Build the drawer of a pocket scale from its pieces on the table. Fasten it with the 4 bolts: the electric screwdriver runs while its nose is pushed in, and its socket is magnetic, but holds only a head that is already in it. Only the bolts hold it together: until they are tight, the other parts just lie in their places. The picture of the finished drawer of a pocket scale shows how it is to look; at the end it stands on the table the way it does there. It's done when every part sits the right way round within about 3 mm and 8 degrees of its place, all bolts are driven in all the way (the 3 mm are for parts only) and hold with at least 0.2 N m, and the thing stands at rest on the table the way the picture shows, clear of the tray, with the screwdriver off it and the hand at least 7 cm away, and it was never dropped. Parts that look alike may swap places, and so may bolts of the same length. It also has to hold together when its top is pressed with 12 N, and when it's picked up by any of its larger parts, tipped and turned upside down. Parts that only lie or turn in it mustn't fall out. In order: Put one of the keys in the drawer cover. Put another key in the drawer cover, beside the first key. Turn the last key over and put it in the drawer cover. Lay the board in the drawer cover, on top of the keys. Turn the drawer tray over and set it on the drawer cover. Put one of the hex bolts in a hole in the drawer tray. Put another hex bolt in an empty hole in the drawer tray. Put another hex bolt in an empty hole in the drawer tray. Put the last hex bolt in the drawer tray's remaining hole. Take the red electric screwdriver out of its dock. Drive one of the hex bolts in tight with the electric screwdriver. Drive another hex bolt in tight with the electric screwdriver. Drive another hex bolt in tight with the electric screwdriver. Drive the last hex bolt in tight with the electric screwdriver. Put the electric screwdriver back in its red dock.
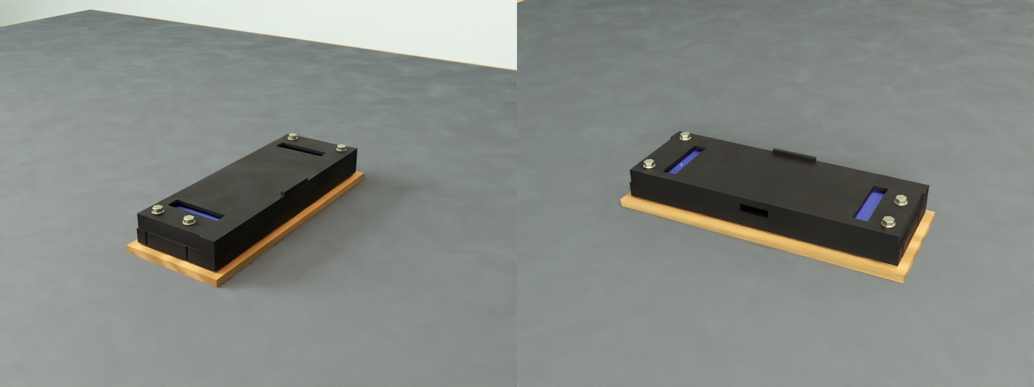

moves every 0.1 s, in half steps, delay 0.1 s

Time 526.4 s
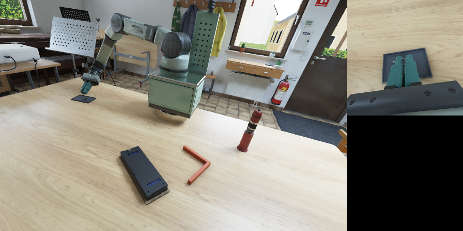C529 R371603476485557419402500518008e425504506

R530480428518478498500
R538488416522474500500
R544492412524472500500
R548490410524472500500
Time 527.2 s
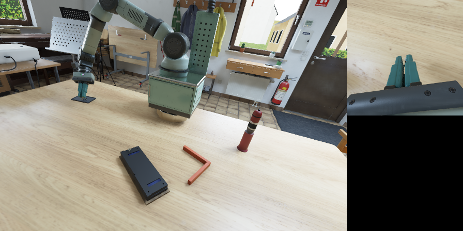C529 R386596444510578438401500484008e422480478

R552494422524472506500
R556496426522474506500
R560496424522472508500
R562498426522472510500
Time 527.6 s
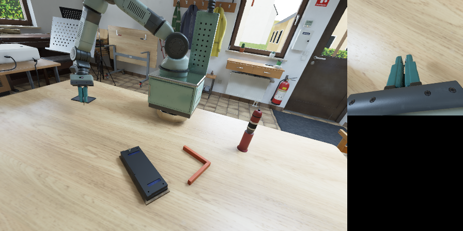C529 R397595428517587454406500465008e425472460

R564498426522472510500
R564498430520472512500
R566498428520472514500
R570498432520472514500
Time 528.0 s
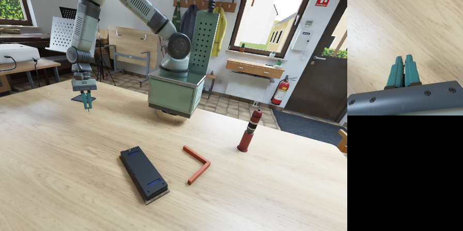C529 R410595412517594472415500447008e432465441

R570498436520472514500
R574498436518470516500
R574500440518470518500
R578500442518470520500
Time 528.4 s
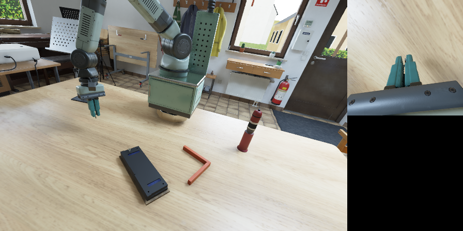C529 R425594399511599488428500431008e445461420

R576500444516470520500
R578502444514470522500
R578504446514470522500
R578502448514470522500
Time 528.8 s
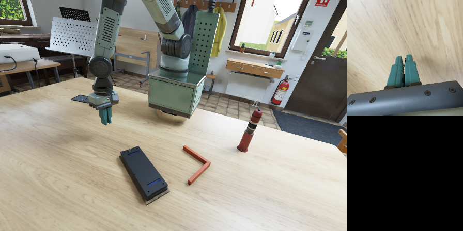C529 R441594386497600501445499417008e468460400

R582500448512470524500
R584500450510468526500
R582502452508468526500
R584504456508468526500
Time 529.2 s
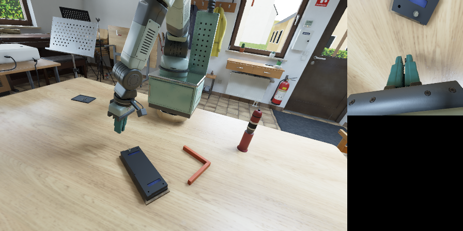C529 R457595376480598507464500407008e499463388

R578510464506472524500
R564516472504476520500
R546520480502482514500
R526522490502490508500
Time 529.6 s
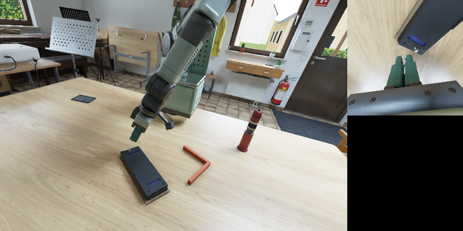C529 R473597368462592506484500401008e531473386

R512522496
R504516498
R502510500
hold
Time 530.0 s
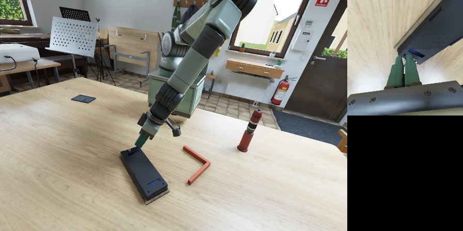C529 R476601366459591505488500401008e537478385

hold
hold
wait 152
R500502500
R500504500
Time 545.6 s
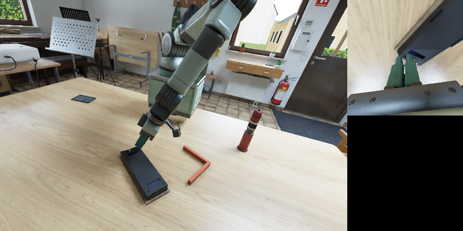C529 R476601367459591505488500401008e537478385

R500506500502500500500
R500506500
R500504500502500502500
hold
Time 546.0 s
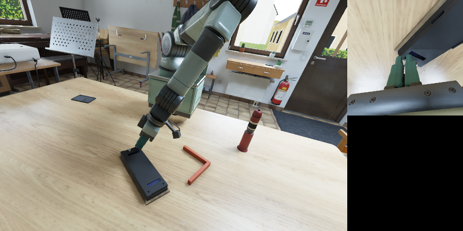C529 R476602367459591506488501401008e537479385

hold
R500502500
hold
hold
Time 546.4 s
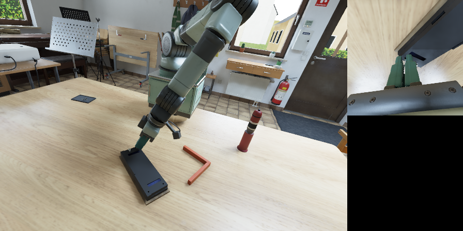C529 R476603367458591506488502401008e538480385

hold
hold
hold
hold
hold
hold
R502498500
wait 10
R500502500
R500506500
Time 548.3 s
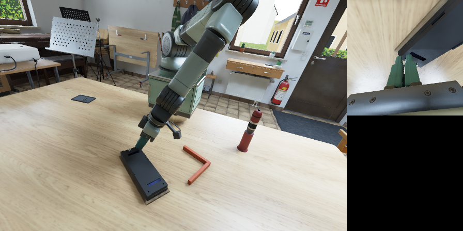C529 R477603367458591506488502401008e538480385

R500508498
R500506500
R502504500
hold
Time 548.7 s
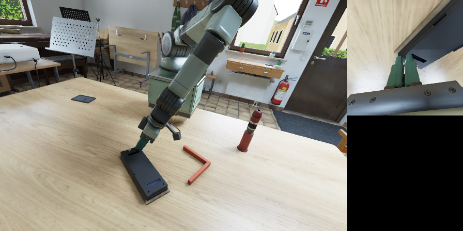C529 R477604367458591506488502401008e538481384

R500502500
hold
hold
hold
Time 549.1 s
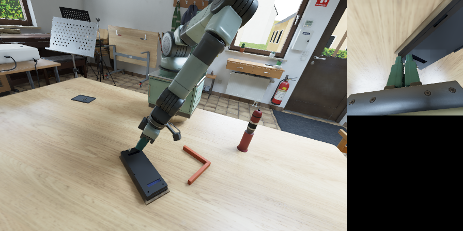C529 R477604367458591506488502401008e538481384

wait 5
R500500500500500502514
R500500500500500502506
hold
R500500500
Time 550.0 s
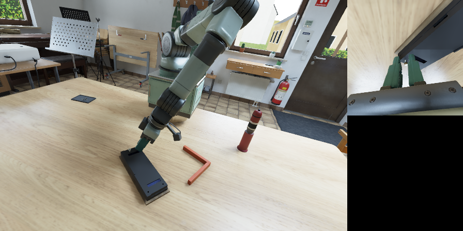C529 R477604367457590506488501401014e539482384

hold
hold
hold
hold
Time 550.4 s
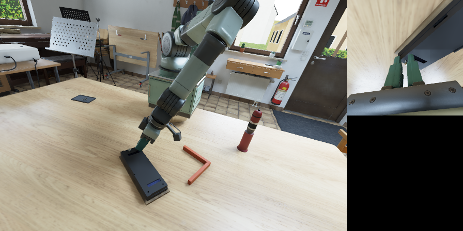C529 R477604367457590506488501401014e539482384

hold
hold
hold
hold
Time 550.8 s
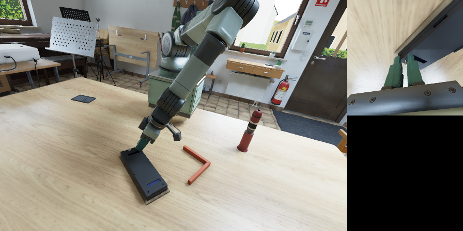C529 R477604367457590506488501401014e539482384

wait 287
R500494500
R500486500
R500474500
R498464502500498498522
R488460512500490496500
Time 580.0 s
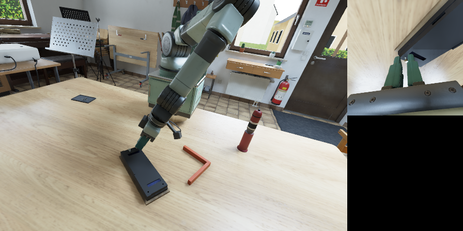C529 R477601367457590506488501401014e539480386

R474462522502482492500
R458474538502470486500
R444484552502458480500
R438494558502452478500
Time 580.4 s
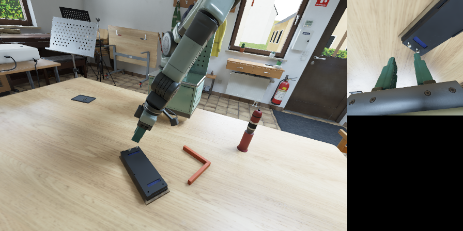C529 R472594371462593502501503400036e527468388

R438496558504448478500
R436500564506446478500
R440500566508446478500
R438502570512446478500
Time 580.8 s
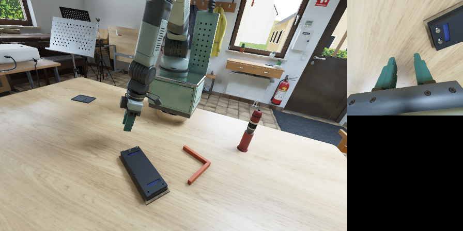C529 R459593384478597493538502407036e490457394

R436502574514444478500
R434504576516444480500
R434506574518444482500e381510597
R434506570520446486500
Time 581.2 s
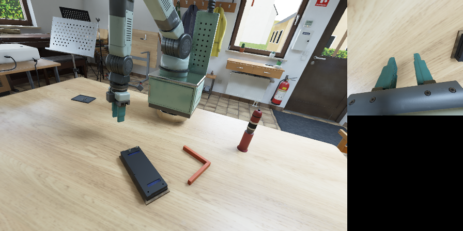C529 R446594399495600497572501430036e460455412

R428506572520444488500
R426506570522444490500
R426506572524446490500
R424508572524446494500e458526538
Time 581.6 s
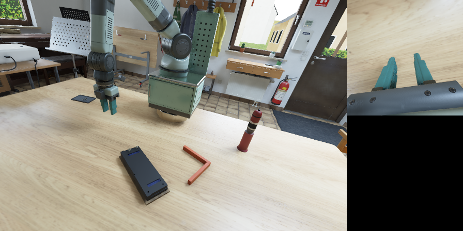C529 R432595414503599512594501465036e442459428

R420510574522444496500
R420510570522446500500
R418510570522450502500
R418512570522450504500
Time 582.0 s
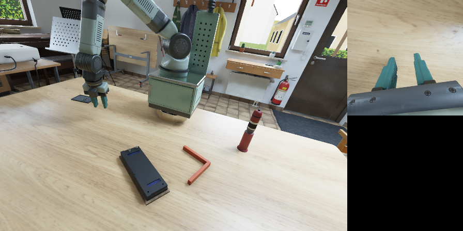C529 R415597429499596528600500504036e434464435

R416512570520452506500
R416510568520452508500
R416508570518454510500e488522492
R418510570516454510500
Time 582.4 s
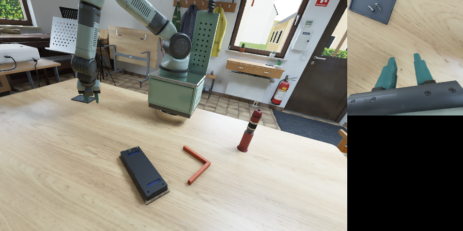C529 R398599444484591539592500538036e431469434

R420512572516454512500e486528492
R424514568514456514500e478530512
R426514570514456514500
R430514568512460514500
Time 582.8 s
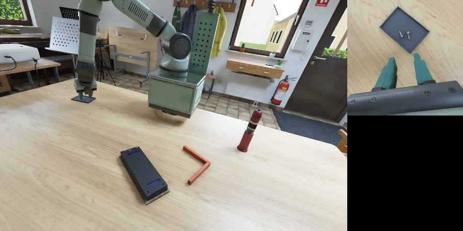C529 R382602458464584541575500566036e427475435

R442514558508466512500
R458510542504474510500
R472508528502482506500
R486504512
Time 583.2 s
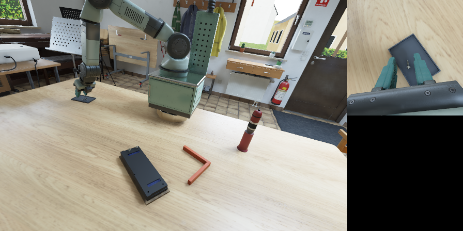C529 R369604471448578536557500582036e421480447

hold
R500500500500500500500
hold
hold
hold
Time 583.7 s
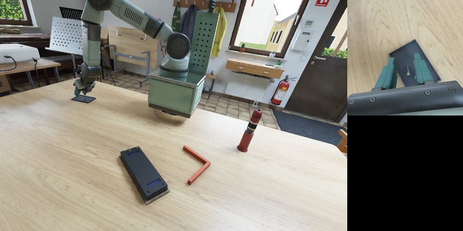C529 R368605473446577534554500584036e421481450

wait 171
R500500500500500500473
R500504500
R500508500
R502514500
R500518500
